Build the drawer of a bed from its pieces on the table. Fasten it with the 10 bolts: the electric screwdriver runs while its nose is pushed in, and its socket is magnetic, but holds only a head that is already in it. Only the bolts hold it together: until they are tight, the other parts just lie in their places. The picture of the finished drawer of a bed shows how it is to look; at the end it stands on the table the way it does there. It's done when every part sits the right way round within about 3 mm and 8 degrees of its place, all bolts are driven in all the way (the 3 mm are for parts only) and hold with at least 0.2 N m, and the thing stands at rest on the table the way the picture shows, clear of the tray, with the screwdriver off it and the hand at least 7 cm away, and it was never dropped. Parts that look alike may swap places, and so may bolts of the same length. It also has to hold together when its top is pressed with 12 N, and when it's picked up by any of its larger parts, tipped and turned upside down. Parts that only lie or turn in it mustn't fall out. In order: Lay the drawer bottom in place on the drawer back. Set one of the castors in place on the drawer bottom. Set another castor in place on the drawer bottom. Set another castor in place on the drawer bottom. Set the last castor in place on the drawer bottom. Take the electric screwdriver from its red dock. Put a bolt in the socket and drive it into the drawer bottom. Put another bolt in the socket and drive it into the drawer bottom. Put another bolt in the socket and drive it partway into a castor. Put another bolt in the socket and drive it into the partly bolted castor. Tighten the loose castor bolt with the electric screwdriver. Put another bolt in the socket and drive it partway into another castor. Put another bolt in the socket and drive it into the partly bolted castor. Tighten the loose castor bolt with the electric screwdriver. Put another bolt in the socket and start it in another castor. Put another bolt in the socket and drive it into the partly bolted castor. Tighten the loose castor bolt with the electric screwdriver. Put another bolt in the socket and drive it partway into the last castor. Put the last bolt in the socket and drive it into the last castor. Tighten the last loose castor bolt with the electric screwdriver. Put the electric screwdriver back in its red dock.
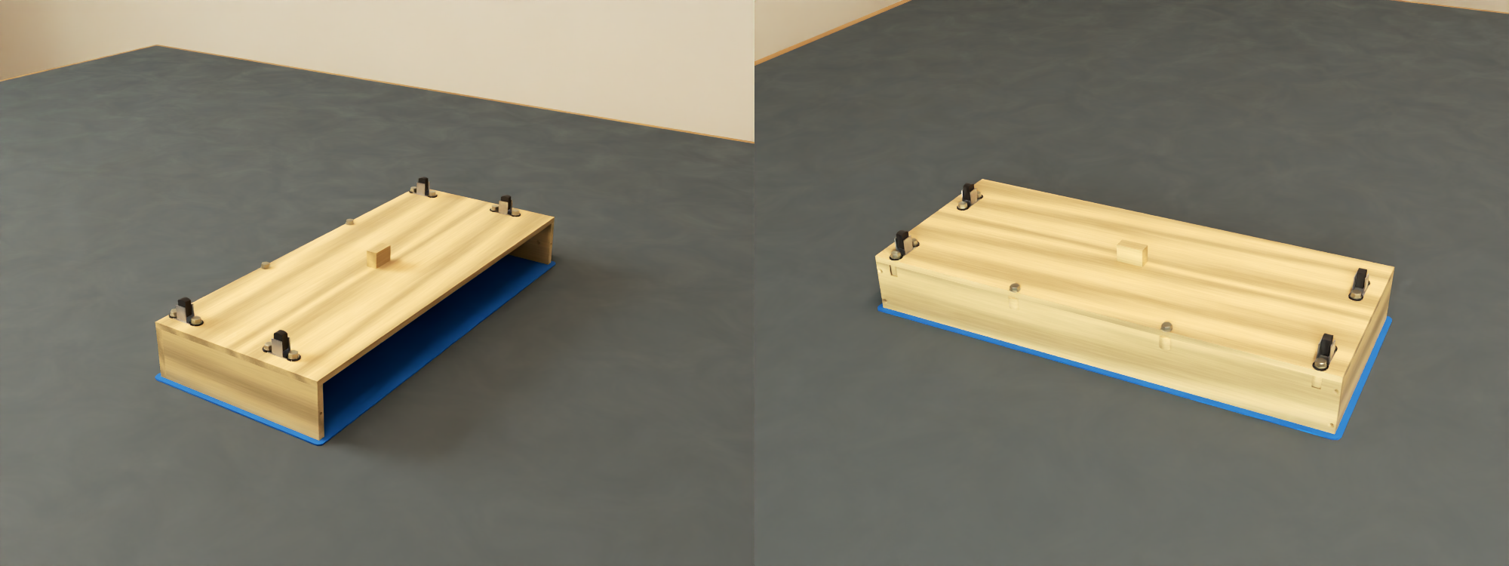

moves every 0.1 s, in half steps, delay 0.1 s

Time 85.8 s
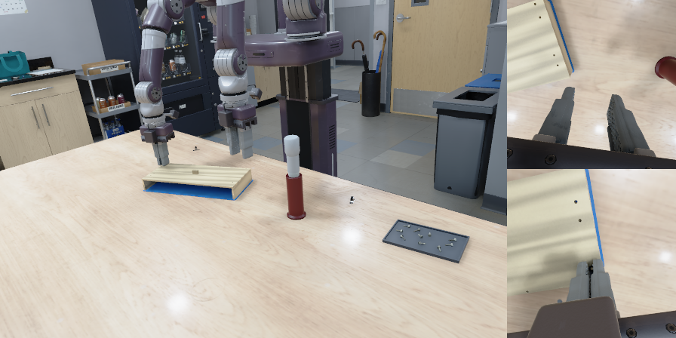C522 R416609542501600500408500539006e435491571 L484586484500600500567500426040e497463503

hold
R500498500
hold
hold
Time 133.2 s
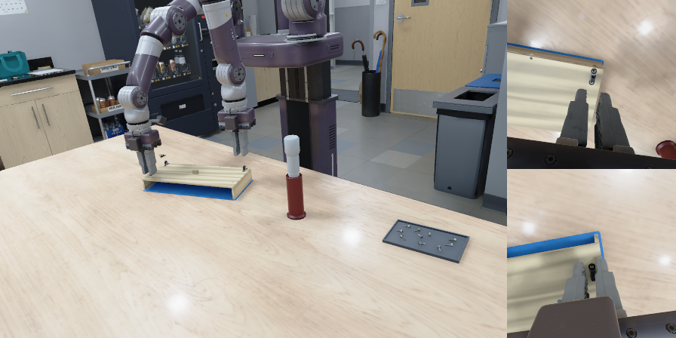C522 R409608524500600500408500539014e436502567 L482597514501600500592500461014e483470515

R503464504501500498520
R502460514503504499500
R500460533503508499500
R496472556503512499500
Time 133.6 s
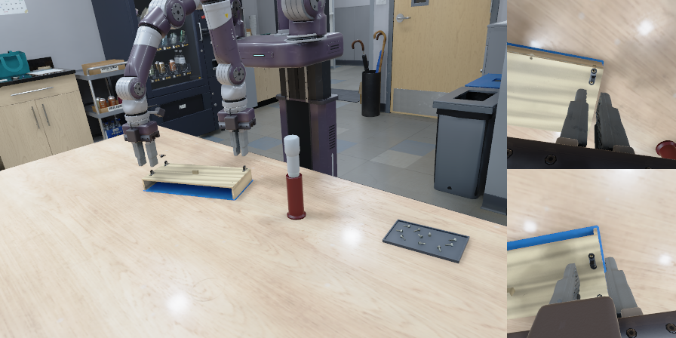C522 R409601525500600501408500540034e436495568 L482597514501600500592500461014e483470515

R489486574504516497500
R486496591504520497500
R485502597504524497500
R485506601504526497500
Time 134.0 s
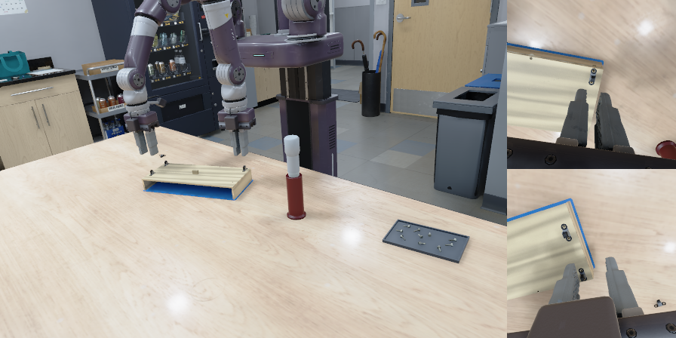C522 R407597540502600502413501550034e432485574 L482597514501600500592500461014e483470515

R487508602503528499500
R488504600502530501500
R488500596502528501500
R487502598501530503500
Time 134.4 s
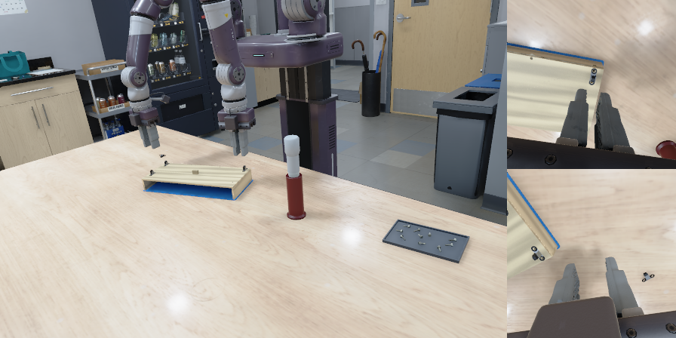C522 R404599561503600502426501567034e426480584 L482597514501600500592500461014e483470515

R486504600500534504500
R488504592498532504500
R490502577498528504500
R492502558501522503500
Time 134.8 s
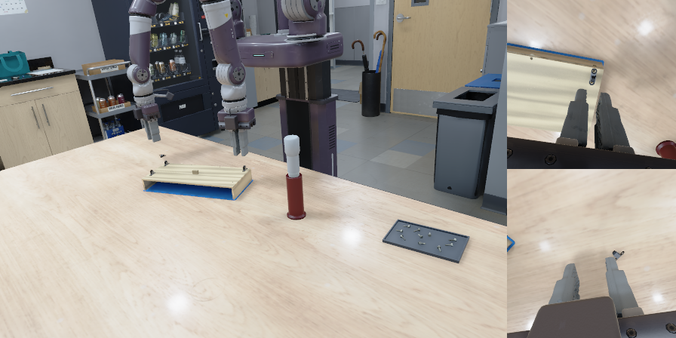C522 R401600582502600500444501583034e421477596 L482597514501600500592500461014e483470515

R497500539501514503500
R499500522
R498500508500502500500
R501498503
